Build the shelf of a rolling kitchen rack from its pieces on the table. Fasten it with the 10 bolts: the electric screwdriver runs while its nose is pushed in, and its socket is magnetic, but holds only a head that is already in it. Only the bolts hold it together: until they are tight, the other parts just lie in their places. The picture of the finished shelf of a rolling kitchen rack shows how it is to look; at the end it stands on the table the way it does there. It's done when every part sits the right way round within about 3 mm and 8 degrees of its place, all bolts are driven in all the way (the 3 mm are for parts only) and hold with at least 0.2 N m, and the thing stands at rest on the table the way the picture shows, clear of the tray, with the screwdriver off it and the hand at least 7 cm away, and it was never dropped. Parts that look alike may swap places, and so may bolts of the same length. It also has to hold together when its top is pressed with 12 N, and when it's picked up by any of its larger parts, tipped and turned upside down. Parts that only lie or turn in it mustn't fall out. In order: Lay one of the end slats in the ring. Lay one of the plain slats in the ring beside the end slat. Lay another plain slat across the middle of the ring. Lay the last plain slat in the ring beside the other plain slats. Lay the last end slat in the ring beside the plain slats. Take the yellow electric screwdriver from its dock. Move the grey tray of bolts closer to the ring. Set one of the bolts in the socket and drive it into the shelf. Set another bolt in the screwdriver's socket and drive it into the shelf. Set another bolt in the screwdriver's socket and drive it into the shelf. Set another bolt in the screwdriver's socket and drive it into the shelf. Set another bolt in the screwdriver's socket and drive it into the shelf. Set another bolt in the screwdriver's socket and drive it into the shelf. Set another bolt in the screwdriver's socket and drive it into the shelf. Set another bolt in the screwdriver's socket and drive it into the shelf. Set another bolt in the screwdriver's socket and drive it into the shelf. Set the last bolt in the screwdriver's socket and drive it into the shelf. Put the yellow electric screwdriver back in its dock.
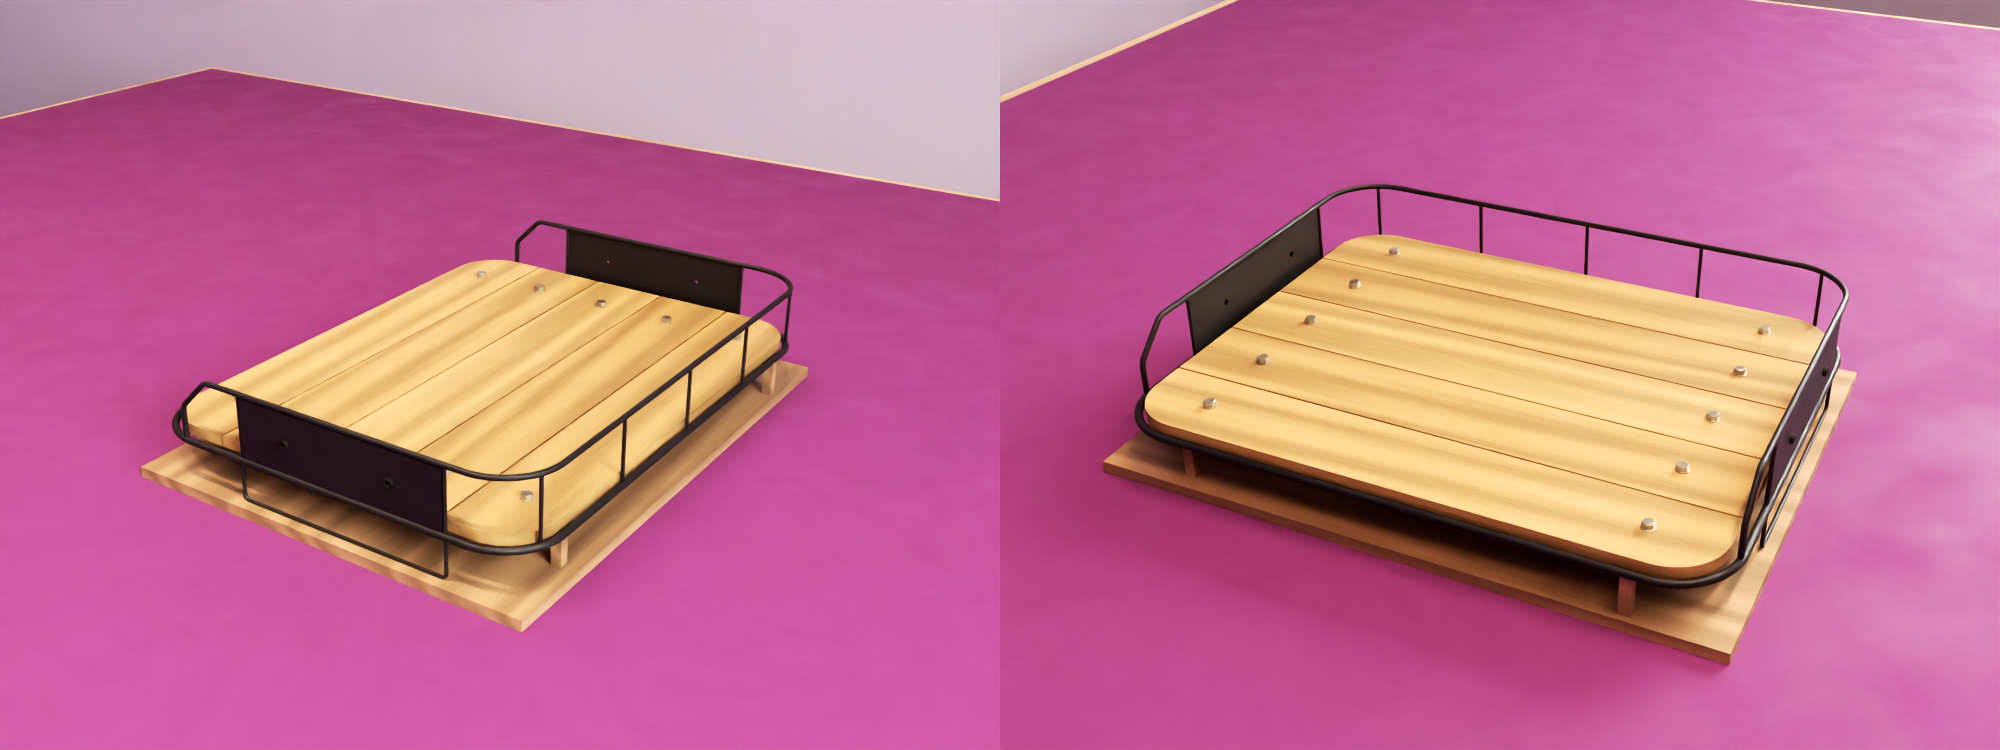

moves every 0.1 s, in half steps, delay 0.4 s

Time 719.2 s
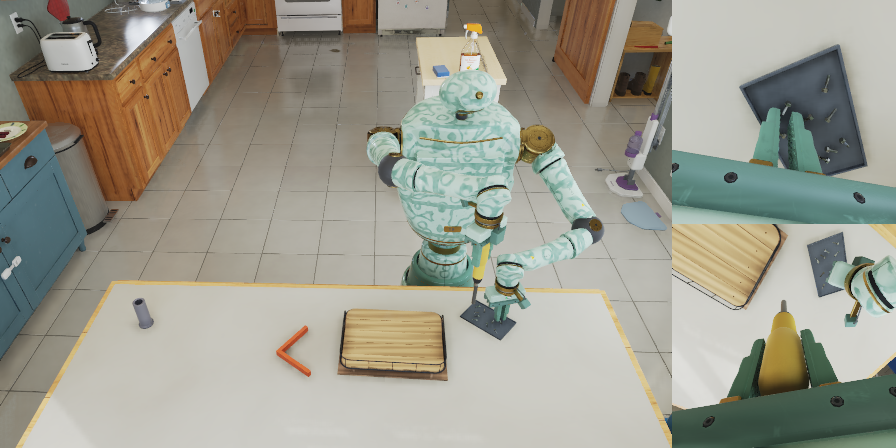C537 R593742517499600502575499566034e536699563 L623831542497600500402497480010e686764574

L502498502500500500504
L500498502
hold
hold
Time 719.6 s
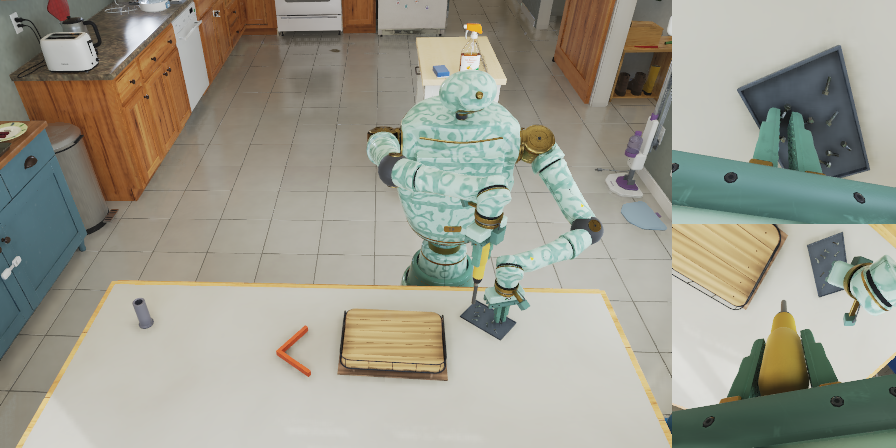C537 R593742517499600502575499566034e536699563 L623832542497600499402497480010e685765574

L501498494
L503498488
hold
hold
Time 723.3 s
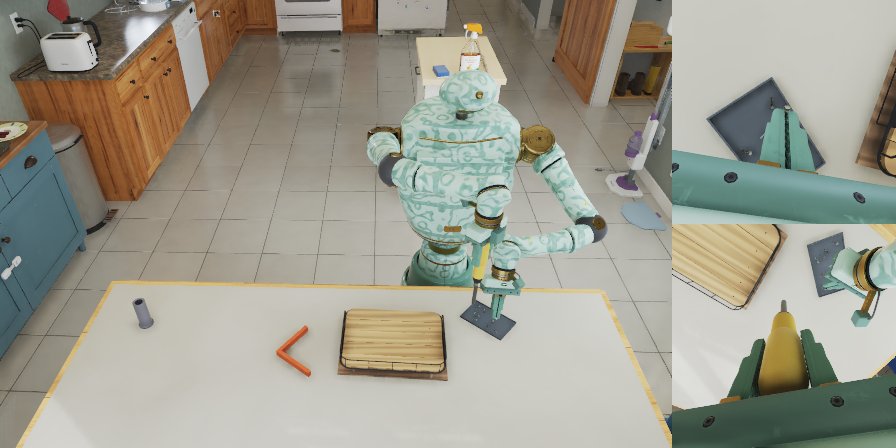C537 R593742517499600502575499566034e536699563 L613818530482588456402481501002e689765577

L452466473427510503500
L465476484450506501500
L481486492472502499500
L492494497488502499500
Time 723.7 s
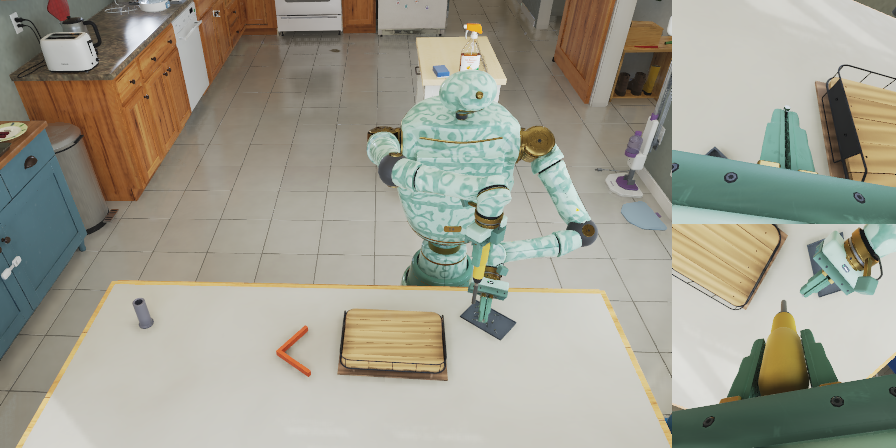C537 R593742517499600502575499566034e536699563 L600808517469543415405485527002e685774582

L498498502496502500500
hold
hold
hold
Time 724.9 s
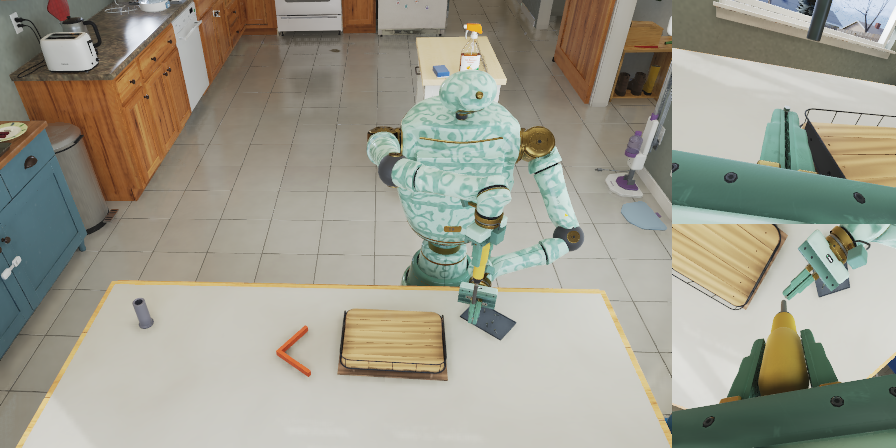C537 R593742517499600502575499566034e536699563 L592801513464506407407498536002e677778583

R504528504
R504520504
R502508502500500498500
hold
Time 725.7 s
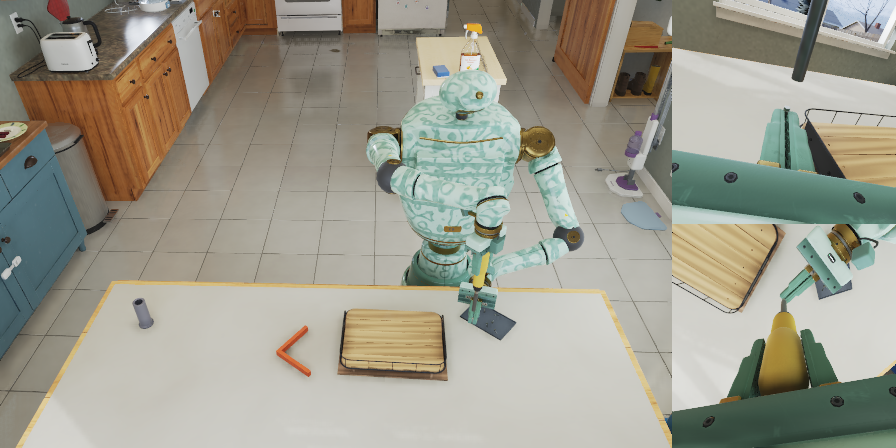C537 R594750517500600502575499566034e535704561 L592801513464506407407498536002e677778583

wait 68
R500498502
R500502502
R500506500
R500508500
R502508502
R500506502
R500506500
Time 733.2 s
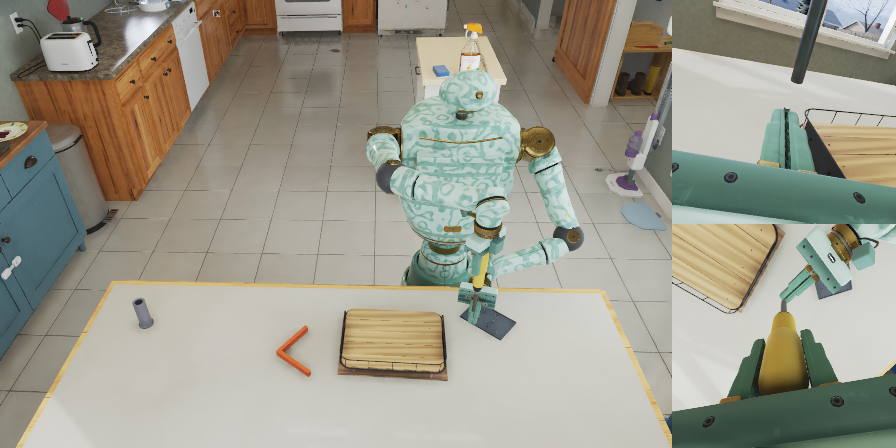C537 R594751517500600502575499566034e535704561 L592801513464506407407498536002e677778583

R500508500
R500508500
R500506500
R500506500
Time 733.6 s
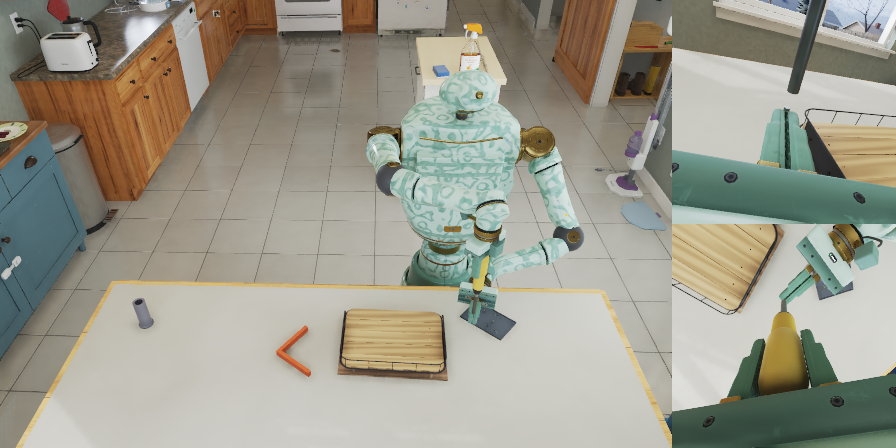C537 R594753517500600502575499566034e534705561 L592801513464506407407498536002e677778583

R500508502
R500508502
R500506500
R500506500
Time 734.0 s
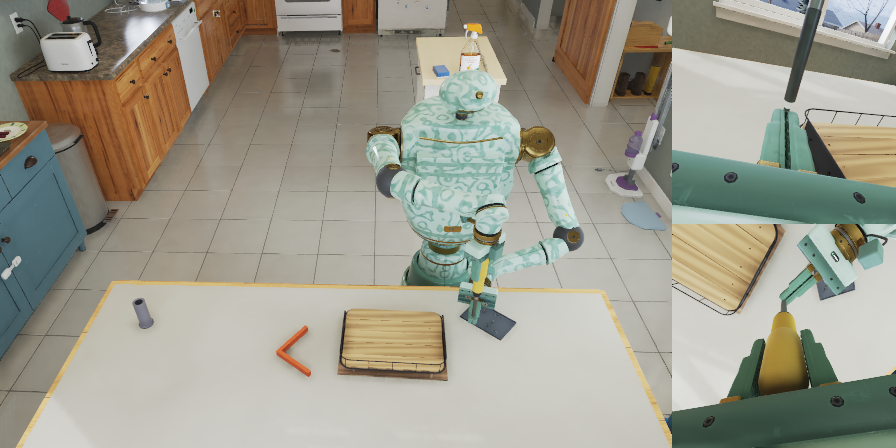C537 R594756517500600502575498566034e534707561 L592801513464506407407498536002e677778583

R500508502
R500506502
R500504502
R500506502
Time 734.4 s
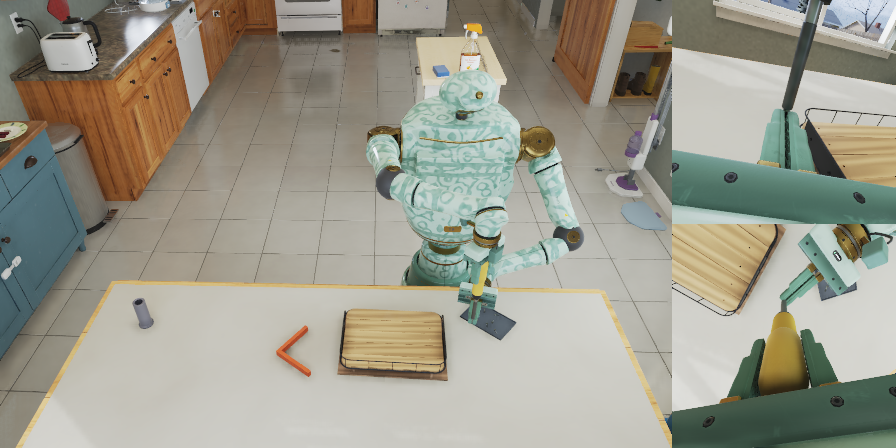C537 R594758517500600502575499566034e534708561 L592801513464506407407498536002e677778583

hold
R500506500
hold
R500506502500500500500
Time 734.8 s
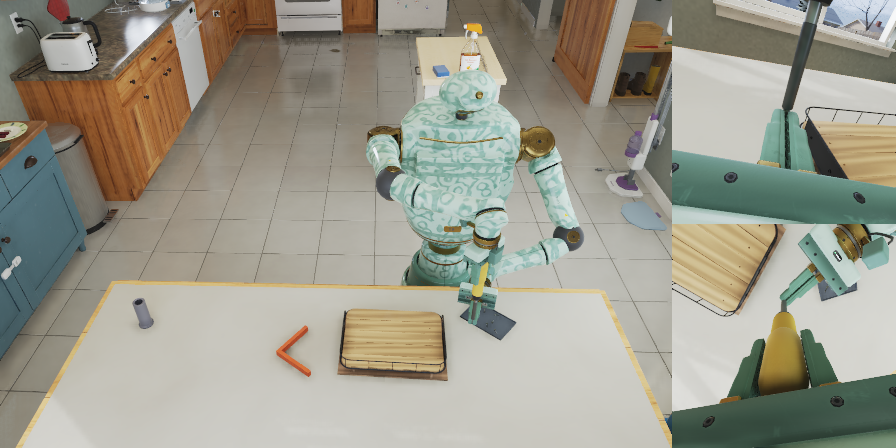C537 R594759517500600502575499566034e534709561 L592802513464506407407498536002e677778583

hold
R500506502
hold
R500506502
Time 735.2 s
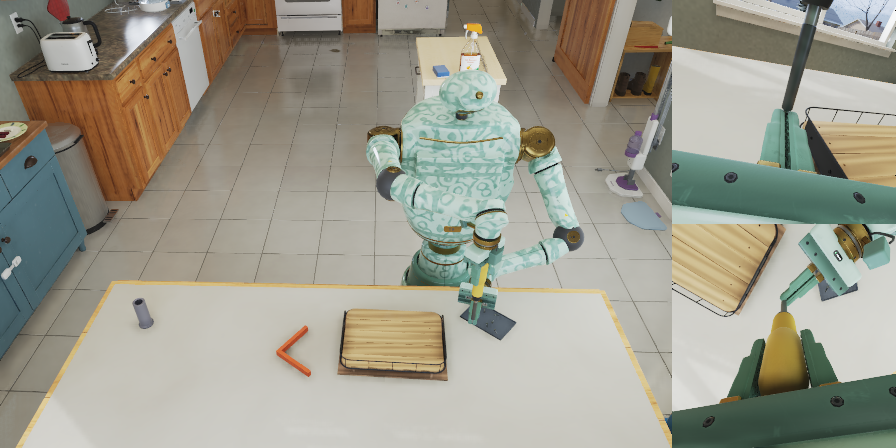C537 R594759517500600502575499566034e535709560 L592801513464506407407498536002e677778583

R500506502
hold
R500500502
R502496502 L500494500498498502504
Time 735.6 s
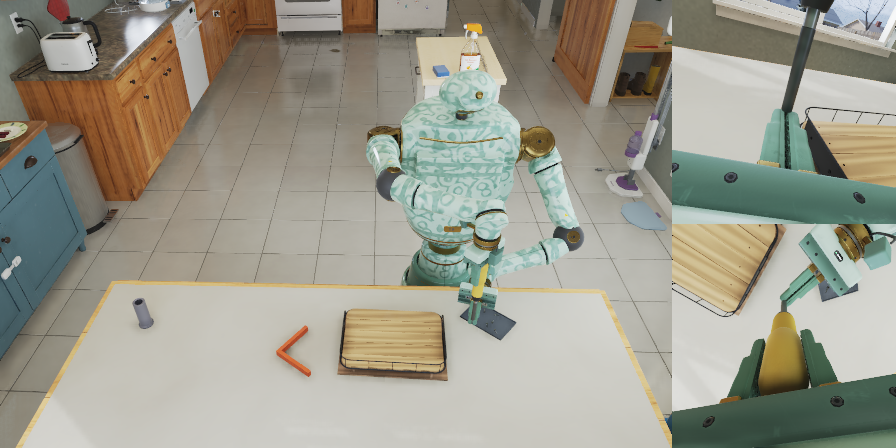C537 R594759517500600502575499566034e535709560 L592801513464506407407498536002e677778583

hold
L500496502498500500500
R500502502
hold
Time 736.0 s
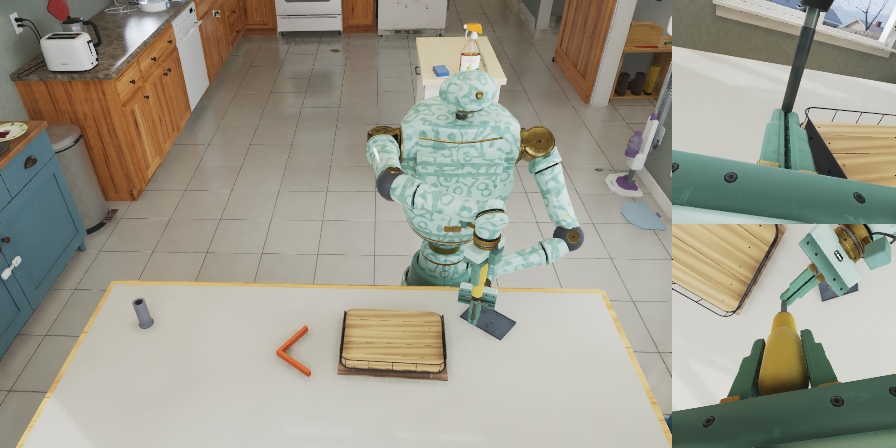C537 R594759517500600502575499566034e535709560 L592801513464506407407498536002e677778583

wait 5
Re498518498
hold
hold
hold
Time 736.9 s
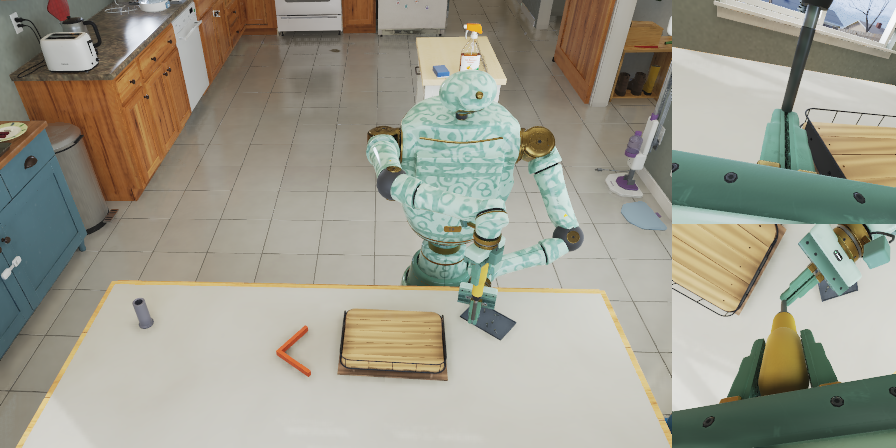C537 R594759516500600502575499566034e535709561 L592801513464506407407498536002e677778583

hold
hold
hold
hold
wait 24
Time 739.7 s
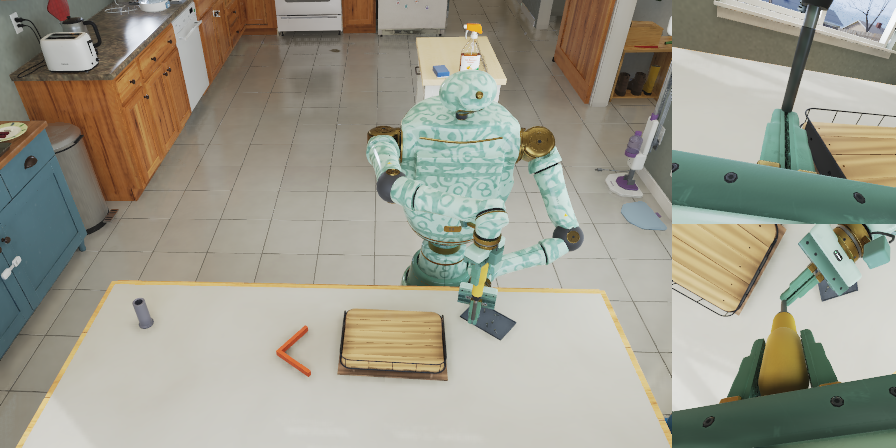C537 R594759516500600503575499566034e535711560 L592801513464506407407498536002e677778583

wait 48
L500498502500500500514
hold
hold
hold
R500490502 L503500508
R500480502 L506498519
R488472499 L513502529514500499500
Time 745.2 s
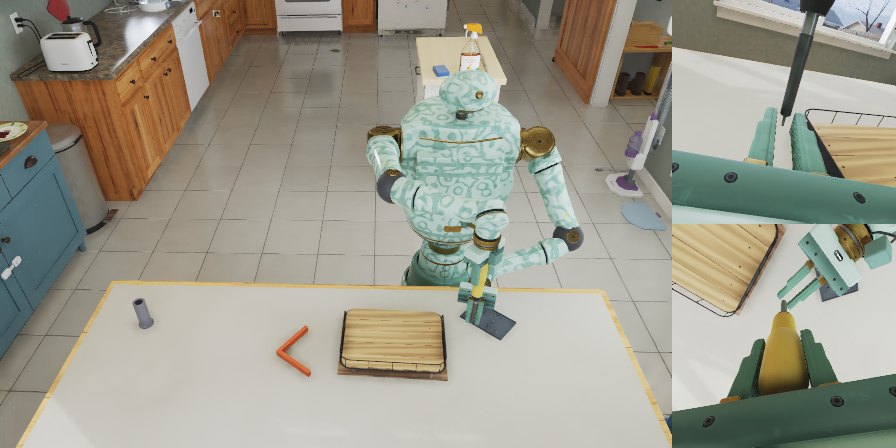C537 R594759517500600503575499566034e535711560 L592801513464506407407498536016e677778583

R466470495 L522510538541498496500
R445478490 L524518537561496494500e530484497
R427494489 L517522530575494491500
R413504485 L516522526584490488500
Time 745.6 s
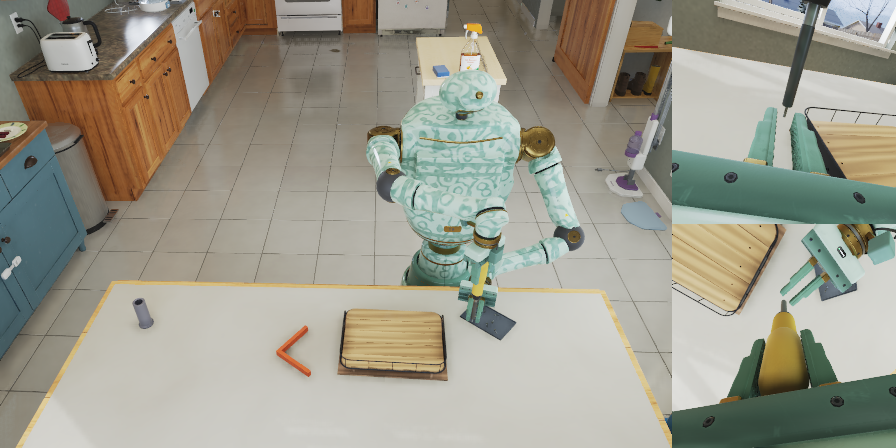C537 R594757516500600503575498566034e535710560 L593801515464508407407497536016e678778584

R403506484 L515520528588486489500e477480466
R401506484 L517516532587480493500
R405506483 L519510534583468496500
R407506483 L519506532574454499503
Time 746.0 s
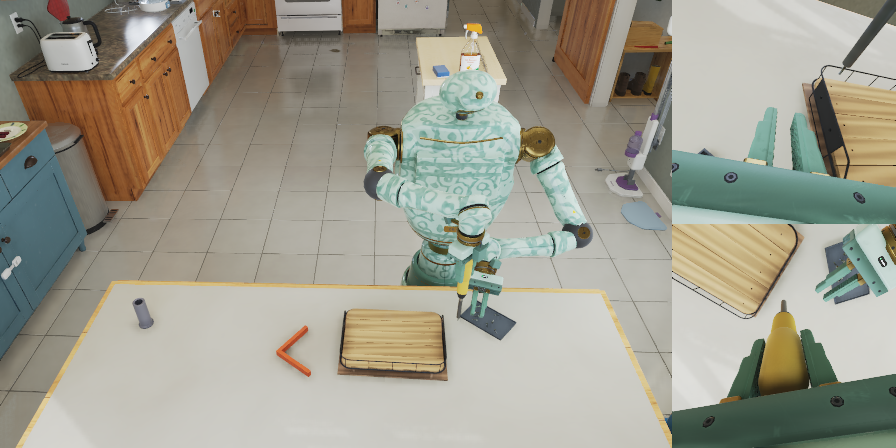C537 R580754514500600502575499566034e526709561 L598807522470552420405486528016e684776583

R405506484 L517504530562438502500
R405504484 L516504526546424505495
R407506485 L514502518532416505500
R409508483 L511500513520414506500
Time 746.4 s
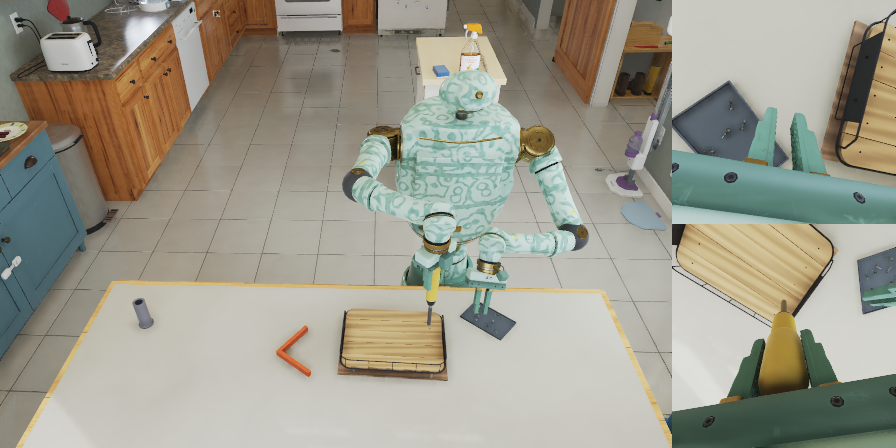C537 R561756510500600502575498566034e511711563 L602811530481588457402481503016e677772577

R407508483 L509500511513412507500
R407506483 L511500511509412507500
R411508483 L509500511508412505500
R417512484 L509502509508412505497
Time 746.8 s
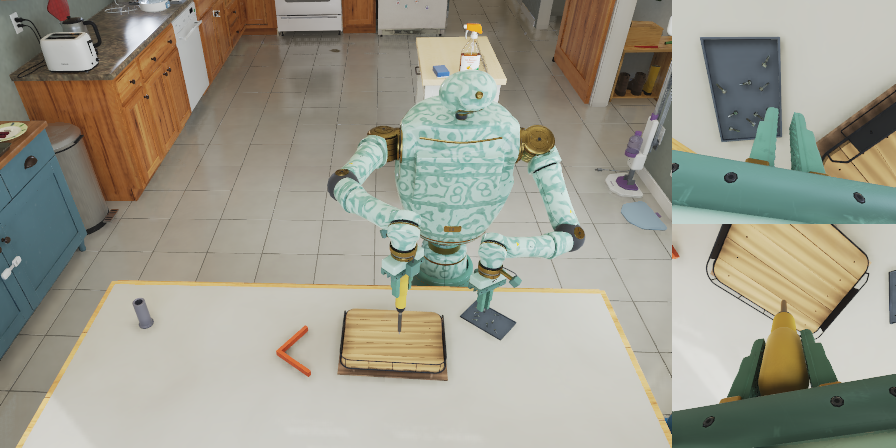C537 R537759506500600503575498566034e500714567 L606813537493599486422485439014e672770572

R429524487 L509502509508412505507
R450534493 L509502509506412505500e506496501
R476538500 L509502511506412503500
R492536501 L509500511506412503505
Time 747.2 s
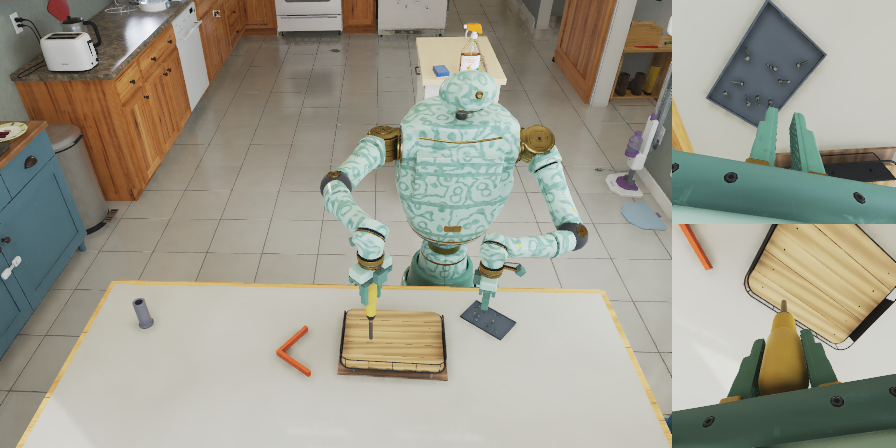C537 R517761502500600503575498566034e495717570 L607813540497599489479488403014e674767571

R500528500 L509498509506410503500
R502518500 L509508509506414501500e506498499
L507524509504422500500
L503538508504440500500
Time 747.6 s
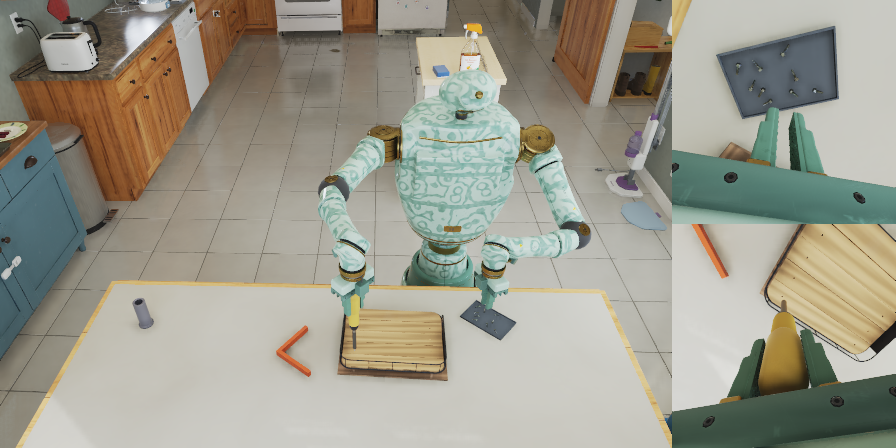C537 R508769500500600503575498566034e493721570 L608814543501600492545493411011e675766570

L501546506502470500500
L502546504500490500500
L502536500
L502522500
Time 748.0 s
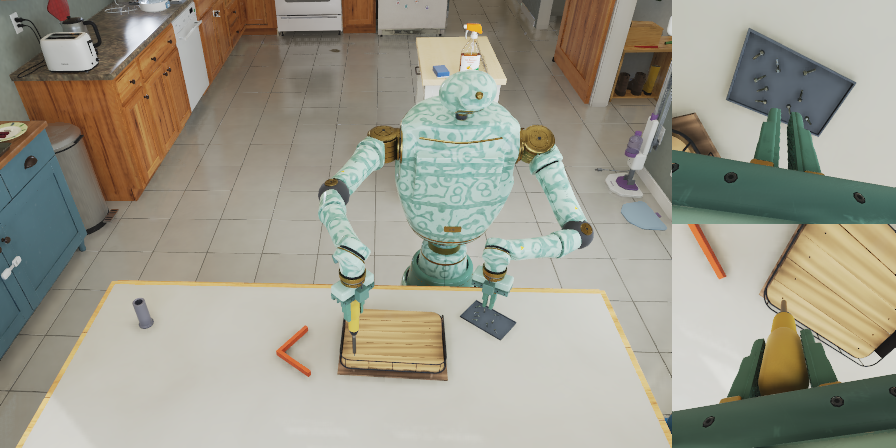C537 R508773500500600503575498566034e493724570 L609818544503600497589496454009e677765570

L500510502
hold
hold
hold
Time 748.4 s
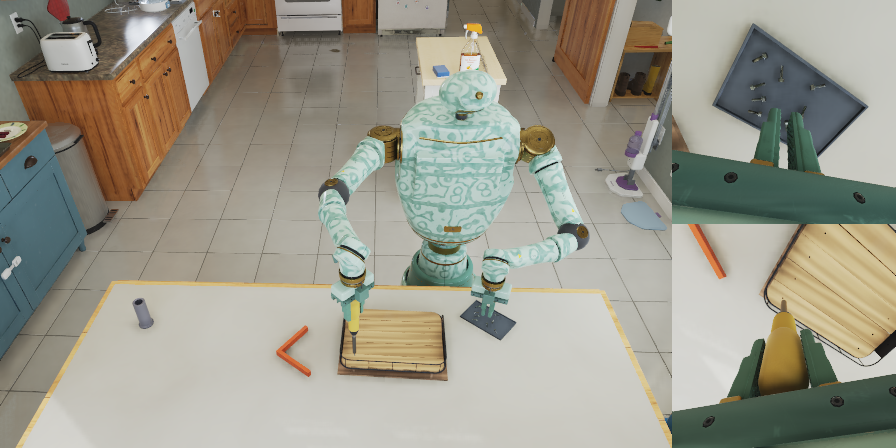C537 R508773500500600502575498566034e493724570 L609827544504600498593496462009e676769573

hold
hold
hold
hold
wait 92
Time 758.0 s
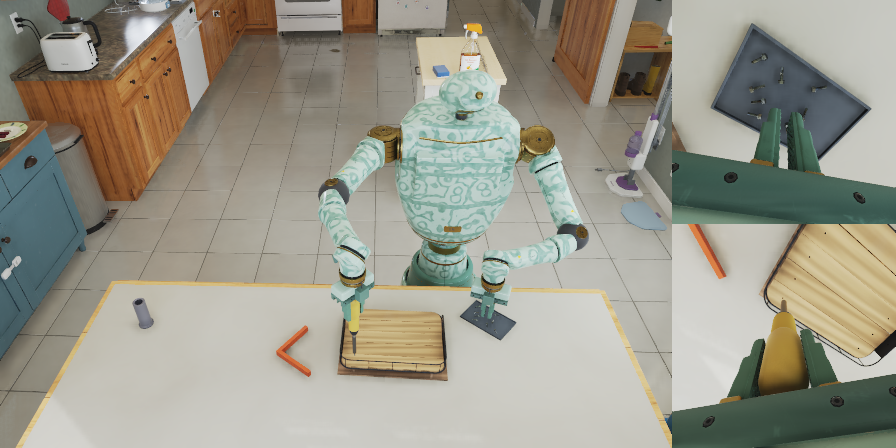C537 R508773500500600502575498566034e493724570 L609828545503600498592496462009e676770574

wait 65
L502496502500502500500
L502488502500508500500
L500484502500522500500
L502490502500548500500
L504496502500570500500e500504504
L506498501500580500500
L506500501500584500500
L508500499500586500500
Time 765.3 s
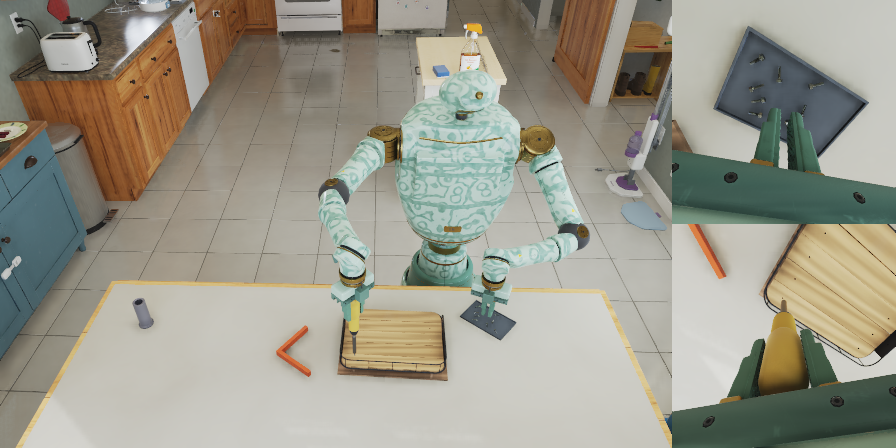C537 R508773500500600502575498566034e493724570 L609826545503600498589496454009e676769573

L506500499500586500500
L506500501500586500500
L506498501498586500500e503504506
L508498503498586500500
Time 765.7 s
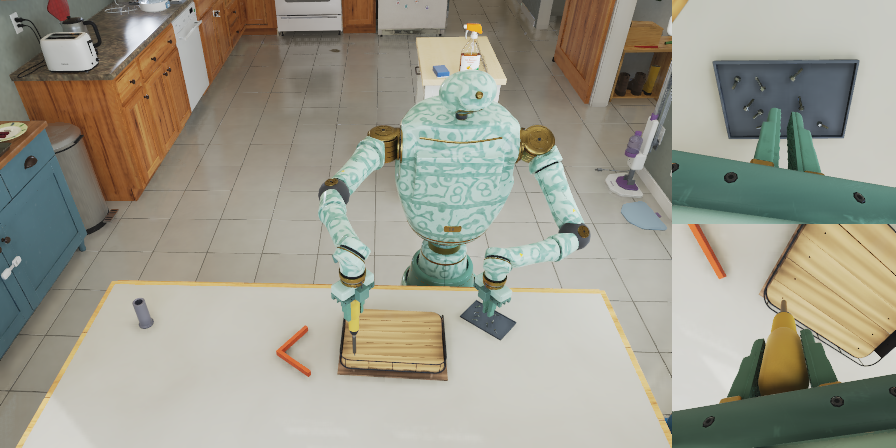C537 R508773500500600502575498566034e493724570 L611825545501600497549496413009e677770574

L508500503500586500500
L508500503500586500500
R500498500 L506498501500586500500
L506498501500586500500
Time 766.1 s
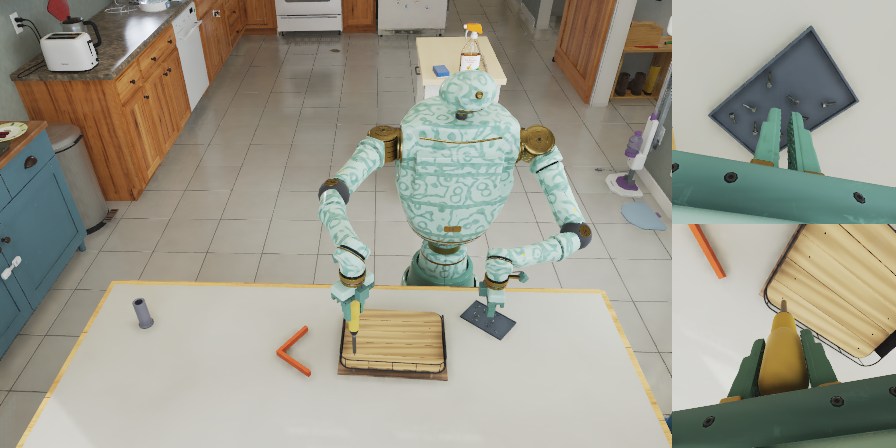C537 R508773500500600503575498566034e493724570 L614825544499600496484496401009e678770575

L506500501500586500500e504504504
L506500501498586500500
L506498501498586500500
L506498501500582500500
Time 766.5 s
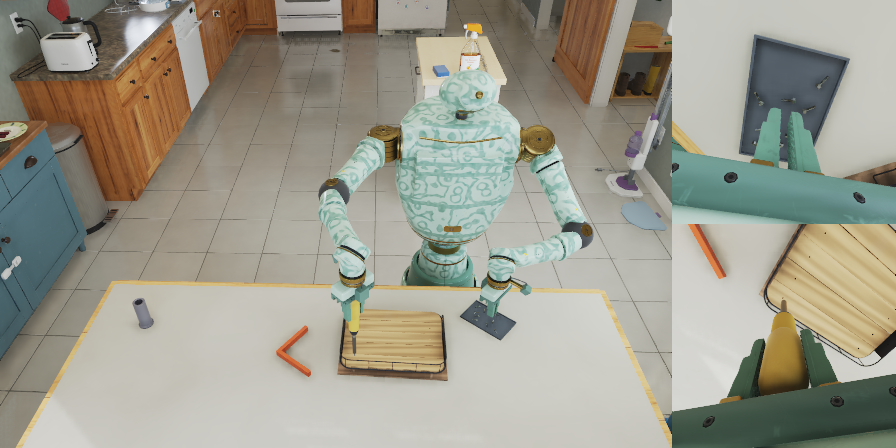C537 R508773500500600503575498566034e494724570 L616826544497600497432496426009e680769575

L506500501500570500500
L506508501500544500500
L504514502500522500500
hold
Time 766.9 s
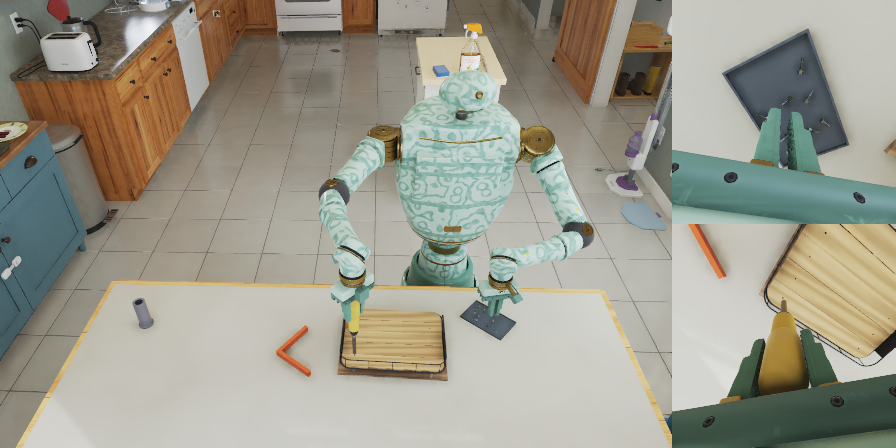C537 R508773500500600503575498566034e494724570 L617826542496600500400496493009e681769576

hold
hold
L502498500500500500500
hold
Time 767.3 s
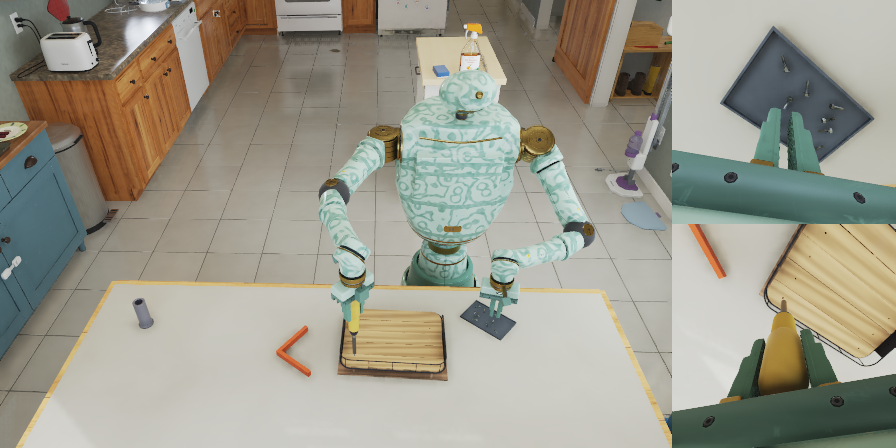C537 R508773500500600502575498566034e494724570 L618827542496600502405496529009e681770576

L500500502
hold
hold
hold
hold
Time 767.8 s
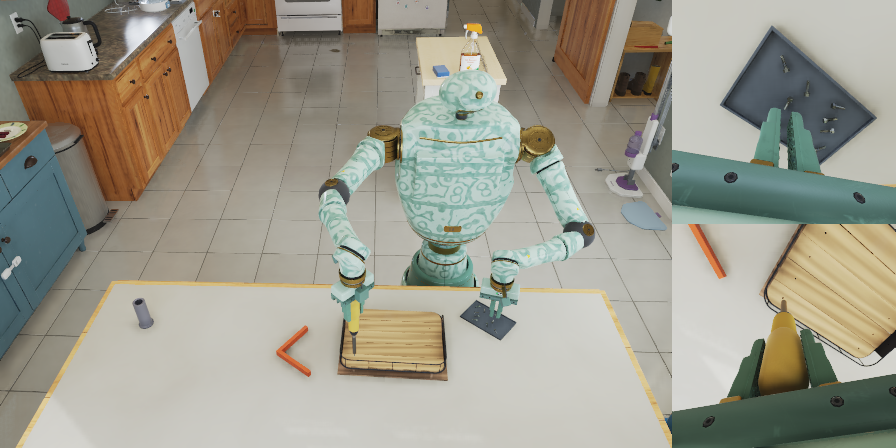C537 R508773500500600502575498566034e494724570 L618828542496600502405496530009e681770576

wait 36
R500502502
R500508502
R498510502
R498510502
R500510502
R500508500
R500508500
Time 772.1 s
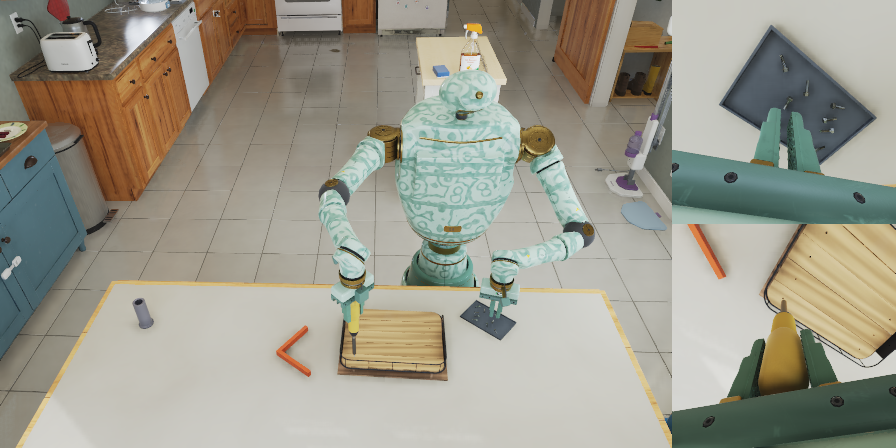C537 R508774500500600502575499566034e493724570 L618828542496600502405496530009e681770576

R500510502
R498510502
R498512502
R498510502500500500500
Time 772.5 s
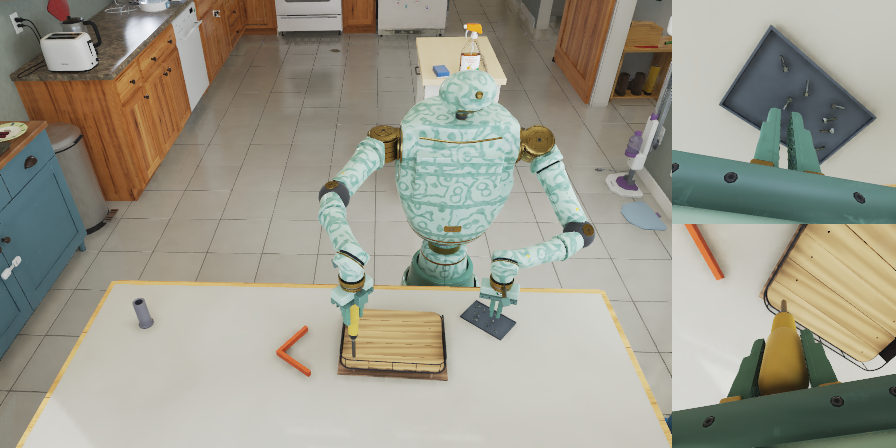C537 R507777500500600503575498566034e494726570 L618828542496600502405496530009e681770576

hold
R498508502
hold
R500502500
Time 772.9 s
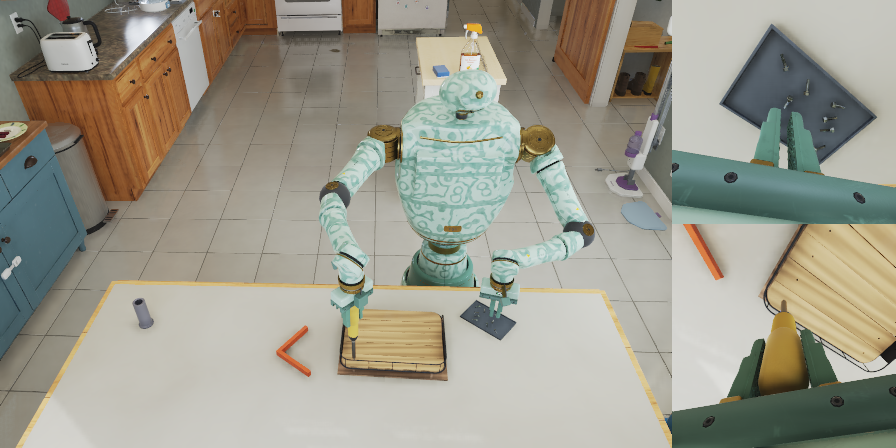C537 R507779500500600502575498566034e494727570 L618828542496600502405496530009e681770576

R500506500
hold
hold
hold
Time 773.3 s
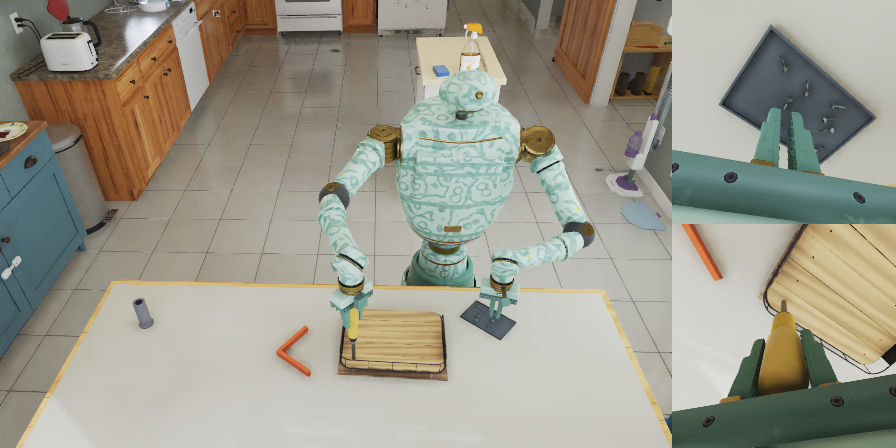C537 R507780500500600502575498566034e493727571 L618828542496600502405496530009e681770576

hold
Re502530502
R498506502
R498510502
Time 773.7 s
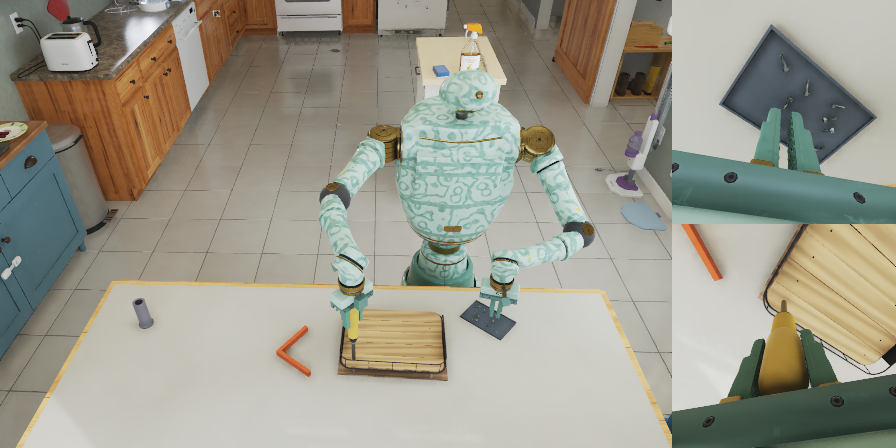C537 R507780500500600503575498566034e494727570 L618828542496600502405496530009e681770576

L500498500
hold
R498508500
L500504500500502500500
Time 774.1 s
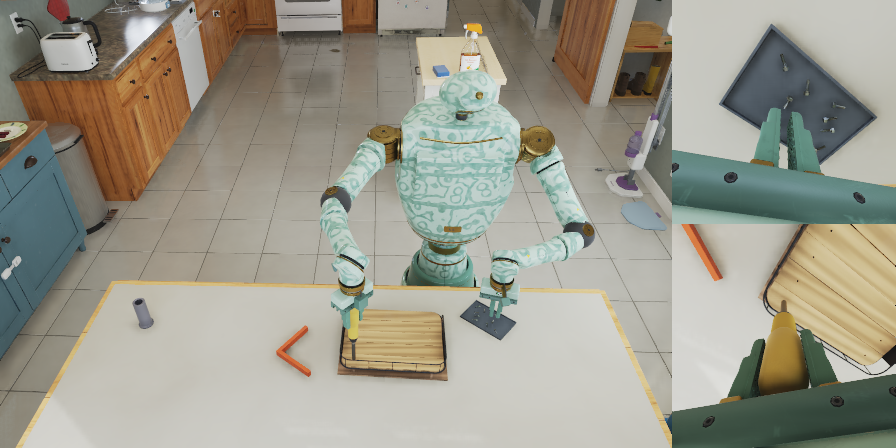C537 R507781500500600502575498566034e494731571 L618828542496600502405496530009e681770576

R498508500 L498510500500504500500
L498514498500506500500e493510509
R498510500 L498516498500506500500
L500516498
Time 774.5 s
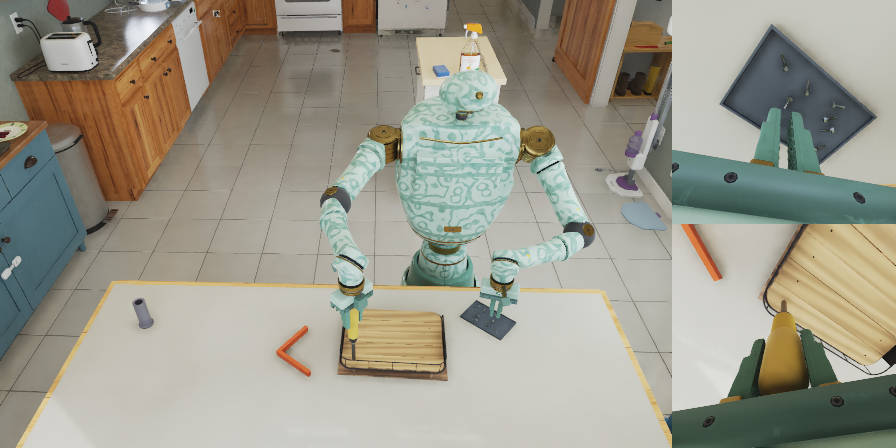C537 R507781500500600502575498566034e494731571 L618828542496600502405496530009e681770576

L500512500
L498506500
R498510500
hold
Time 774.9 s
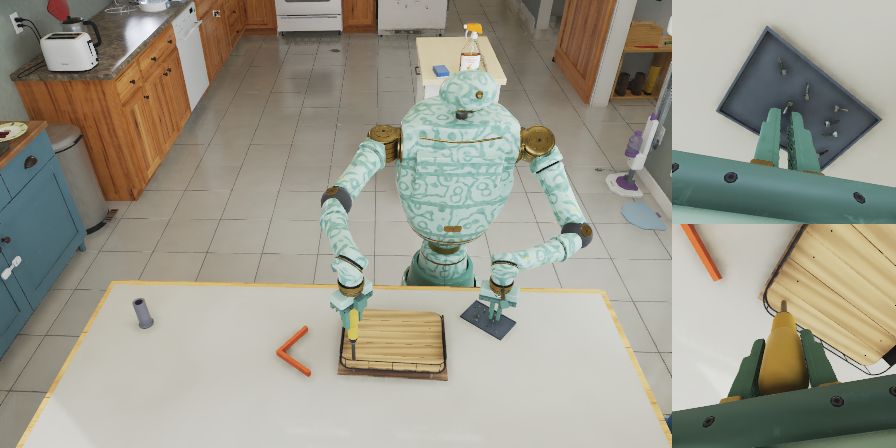C537 R507781500501600502575498566034e495731570 L618830542496600502406496534009e680772578

L500500500500500500503
L500500498500500500503
L500500498500500500495
R498510502
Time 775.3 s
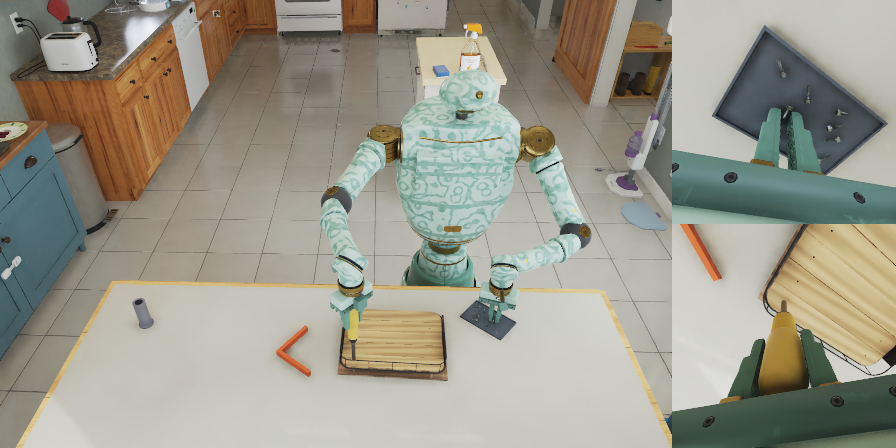C537 R507781500501600503575498566034e495731570 L618832542496600502406496534009e680773578

hold
R498510500 L498500498
L496500496
L497500494
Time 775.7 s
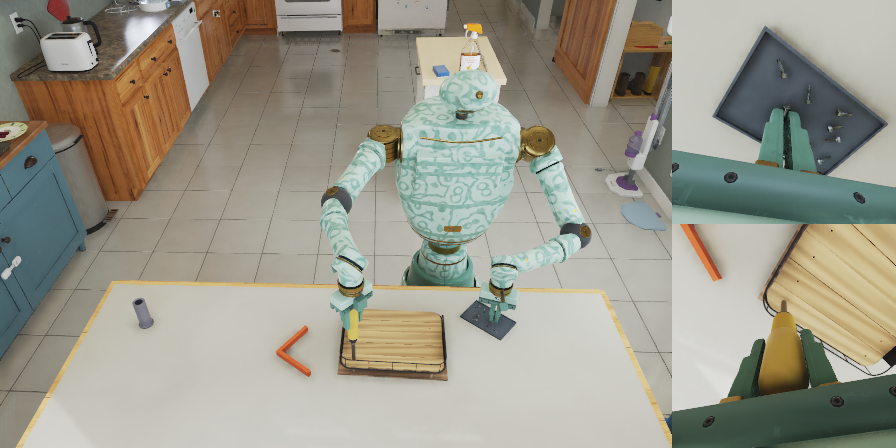C537 R507781500501600503575498566034e495731570 L618832542496600502406496534004e680773578

L497500494
R498510500
hold
hold
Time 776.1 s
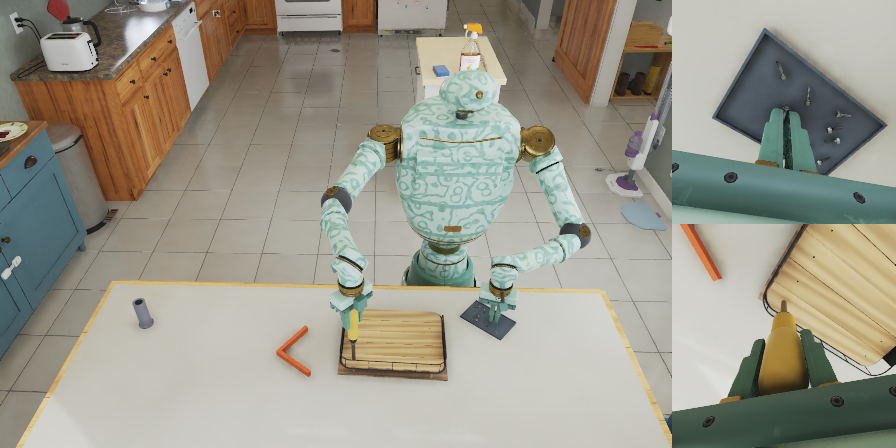C537 R507781500500600502575498566034e495731570 L617832541496600502406496534004e680773578

hold
R498510500
hold
hold
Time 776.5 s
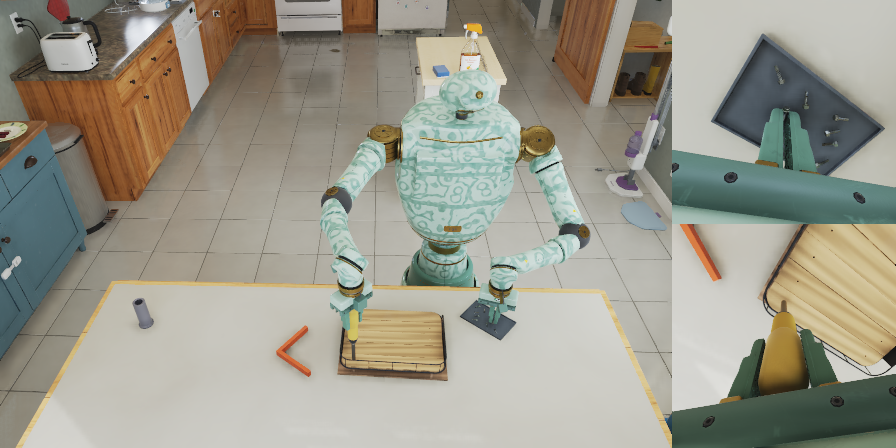C537 R507782500501600502575498566034e495731570 L617832541496600502406496534004e679773578

R498510502
L500500500500500500497
R498510500
L500498500
